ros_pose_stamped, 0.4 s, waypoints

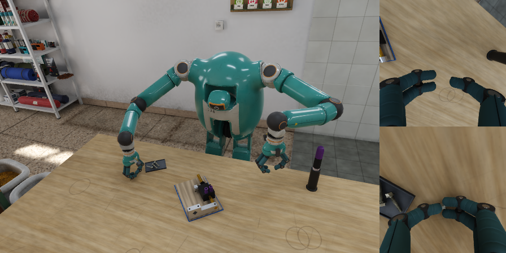R 499 -357 14, -1 0 -100, 94 -34 -1, 0, tips 0 -10 129, 12 8 131, -12 6 130. L 439 309 173, 0 0 -100, -50 87 0, 22, tips 0 20 129, 12 -19 131, -12 -19 131. Base. Camera 1276 358 906, -77 -37 -53, -38 92 -9
right_pose: {position: {x: 0.4992, y: -0.3570, z: 0.0139}, orientation: {x: -0.819, y: -0.574, z: 0.001, w: 0.003}}
right_gripper: {position: 0.0000}
right_thumb: {thumb_x: 0.0000, thumb_y: -0.0100, thumb_z: 0.1292}
right_index: {index_x: 0.0115, index_y: 0.0076, index_z: 0.1305}
right_middle: {middle_x: -0.0115, middle_y: 0.0061, middle_z: 0.1302}
left_pose: {position: {x: 0.4390, y: 0.3085, z: 0.1731}, orientation: {x: -0.256, y: 0.967, z: 0.000, w: 0.000}}
left_gripper: {position: 0.0222}
left_thumb: {thumb_x: 0.0000, thumb_y: 0.0203, thumb_z: 0.1294}
left_index: {index_x: 0.0115, index_y: -0.0190, index_z: 0.1306}
left_middle: {middle_x: -0.0115, middle_y: -0.0188, middle_z: 0.1306}
base: {forward: 0.0000, left: 0.0000, turn_left: 0.000}

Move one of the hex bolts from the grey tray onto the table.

right_pose: {position: {x: 0.4984, y: -0.3581, z: 0.0058}, orientation: {x: -0.819, y: -0.574, z: 0.000, w: 0.001}}
right_gripper: {position: 0.0001}
right_thumb: {thumb_x: 0.0000, thumb_y: -0.0088, thumb_z: 0.1280}
right_index: {index_x: 0.0115, index_y: 0.0053, index_z: 0.1294}
right_middle: {middle_x: -0.0115, middle_y: 0.0051, middle_z: 0.1297}
left_pose: {position: {x: 0.4389, y: 0.3088, z: 0.1730}, orientation: {x: -0.256, y: 0.967, z: 0.000, w: 0.000}}
left_gripper: {position: 0.0219}
left_index: {index_x: 0.0115, index_y: -0.0187, index_z: 0.1304}
left_middle: {middle_x: -0.0115, middle_y: -0.0189, middle_z: 0.1305}
base: {forward: 0.0001, left: -0.0001, turn_left: 0.000}
